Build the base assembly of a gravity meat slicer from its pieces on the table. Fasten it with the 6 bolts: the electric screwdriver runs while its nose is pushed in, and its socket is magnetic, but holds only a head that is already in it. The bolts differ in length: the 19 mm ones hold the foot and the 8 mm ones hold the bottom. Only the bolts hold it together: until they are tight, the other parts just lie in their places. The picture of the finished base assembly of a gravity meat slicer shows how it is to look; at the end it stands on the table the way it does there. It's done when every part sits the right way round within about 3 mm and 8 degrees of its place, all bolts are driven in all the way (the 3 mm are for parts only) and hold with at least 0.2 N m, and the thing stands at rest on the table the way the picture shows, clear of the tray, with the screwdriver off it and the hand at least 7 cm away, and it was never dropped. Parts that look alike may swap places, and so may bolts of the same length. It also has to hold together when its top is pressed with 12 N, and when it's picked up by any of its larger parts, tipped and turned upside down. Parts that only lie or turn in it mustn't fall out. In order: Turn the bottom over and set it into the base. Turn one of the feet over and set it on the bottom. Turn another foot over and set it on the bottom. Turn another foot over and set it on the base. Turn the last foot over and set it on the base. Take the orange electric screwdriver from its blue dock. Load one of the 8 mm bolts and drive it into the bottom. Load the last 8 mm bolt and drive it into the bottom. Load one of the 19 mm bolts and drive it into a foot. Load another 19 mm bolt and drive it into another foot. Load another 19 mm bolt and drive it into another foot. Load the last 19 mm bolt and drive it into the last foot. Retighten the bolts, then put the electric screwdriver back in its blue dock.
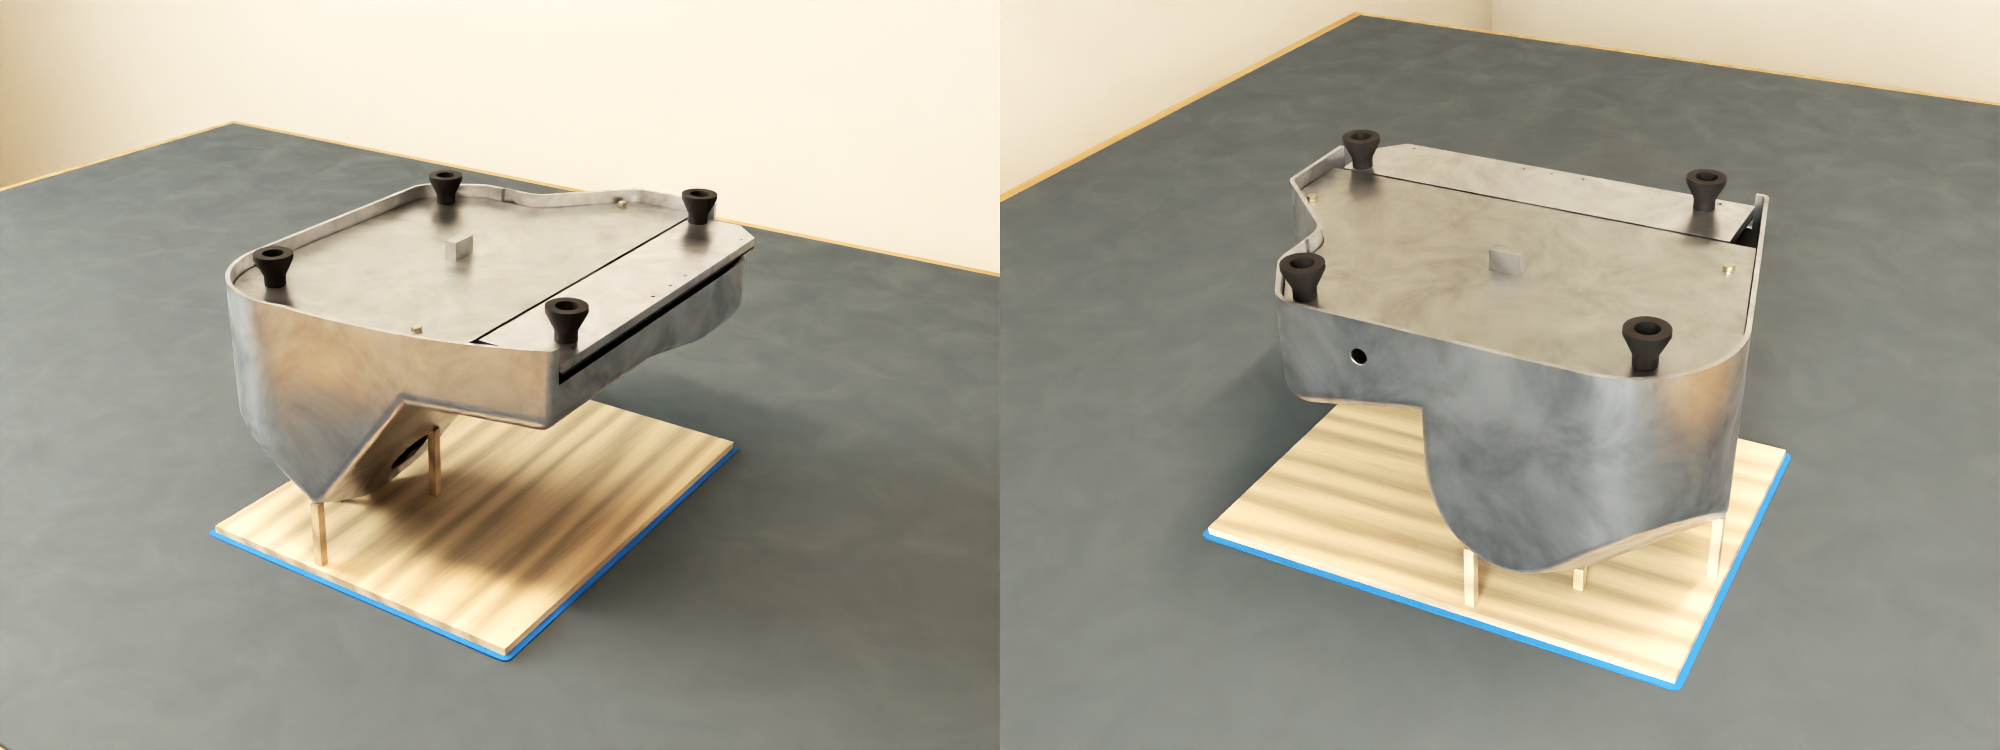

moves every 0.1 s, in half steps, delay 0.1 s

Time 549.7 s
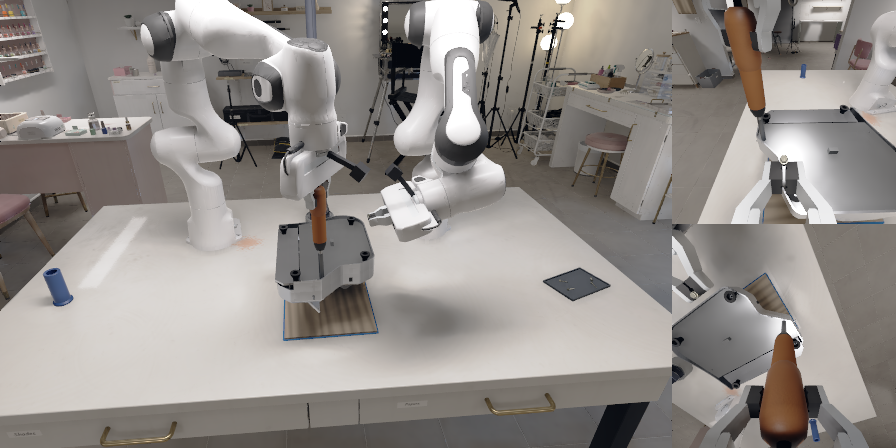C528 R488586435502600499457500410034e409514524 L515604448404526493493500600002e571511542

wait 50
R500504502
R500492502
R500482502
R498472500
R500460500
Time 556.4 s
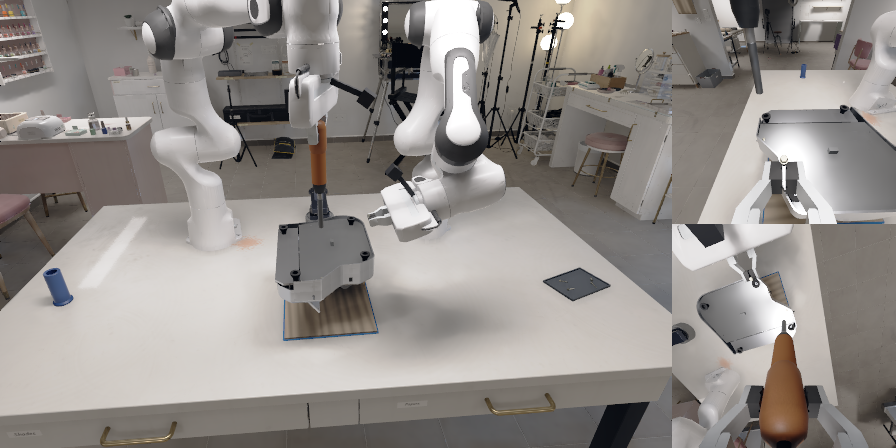C528 R489554438501600499485500401034e409513527 L515604448404526493493500600002e571511542

R503488512500464500500
R504488514500464500500 L496498498
R506488513500464500500 L482498498
R508490513500464500500 L464498498
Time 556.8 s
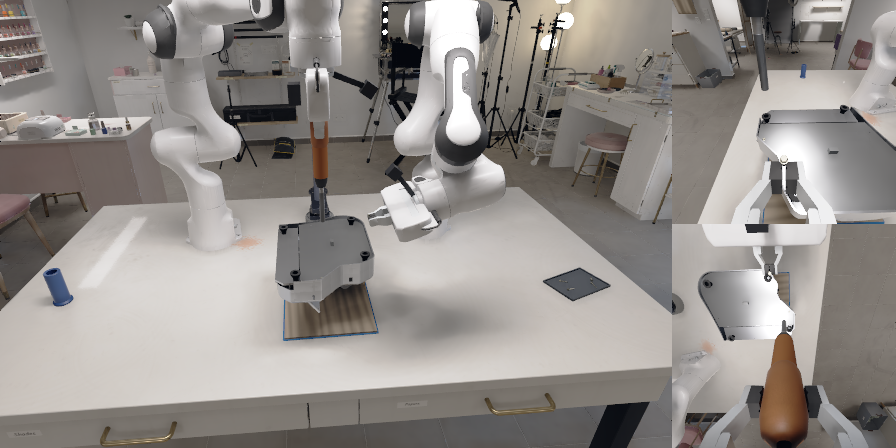C528 R490552441501600500513499401034e409513528 L514604448404526493492500600002e570511541

R506490513500464500500 L443500499
R506488513500464500500 L431500496
R505488511500464500500 L427500497
R505488511500464500500 L436500500
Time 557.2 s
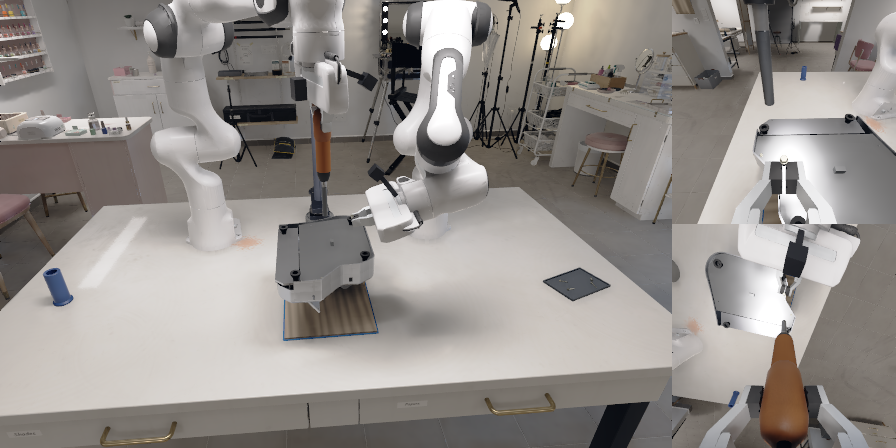C528 R492550443501600500540499408034e409513529 L502604447404526493493500600002e569512539

R506488513500464500500 L452500500
R506488513500466498500 L471500497
R505492509500474500500 L490498497
R503492506500482500500
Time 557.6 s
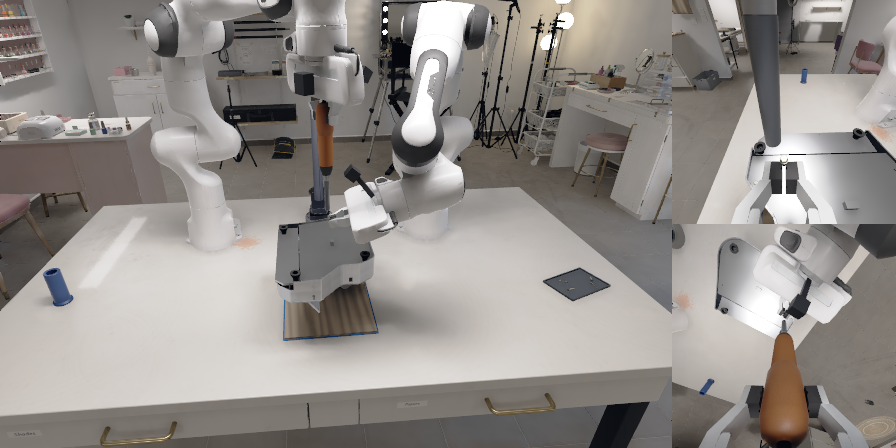C528 R493548446501600500563499422034e409512530 L493604447404526493493500600002e568513537

L500500500
hold
L500500500
hold
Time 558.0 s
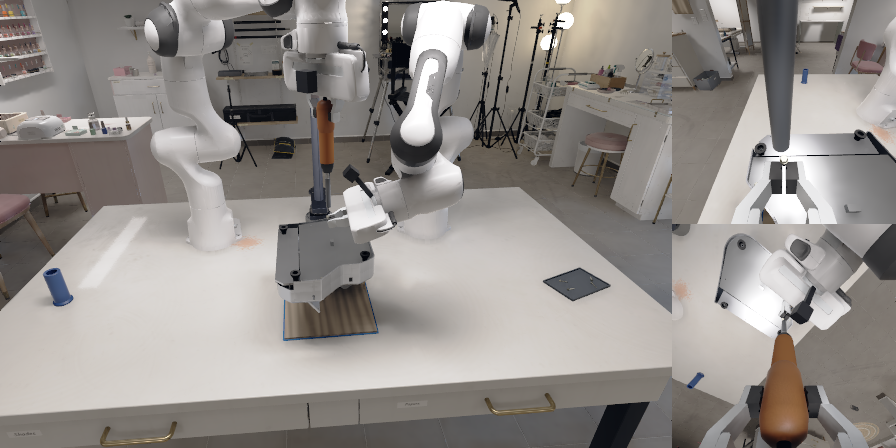C528 R493548447501600500567499426034e409512530 L493603447404526493493500600002e568513537

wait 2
R500498500500498500500
hold
L500500500500500500497
hold
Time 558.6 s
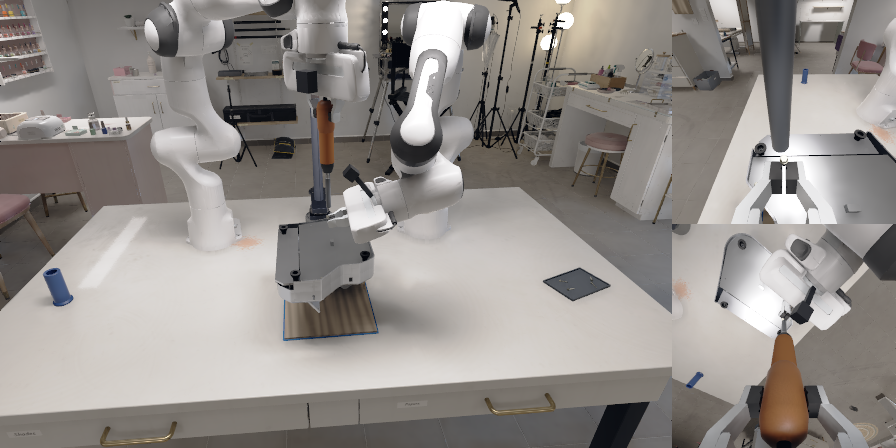C528 R493548447501600500568499426034e409512530 L493603447404526493493500600002e568512537

hold
hold
hold
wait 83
R498500502
